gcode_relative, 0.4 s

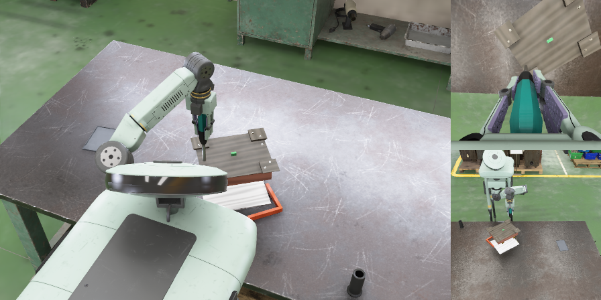R 658 166 343, 0 -1 -100, 3 -100 1, 27. Base. Camera -468 -399 1448, 67 29 -69, 39 -92 -1

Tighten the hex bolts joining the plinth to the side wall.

G91 G1 X1.1 Y1.9 Z-0.9 A-0.1 B-0.1 C-45.4 S0.0
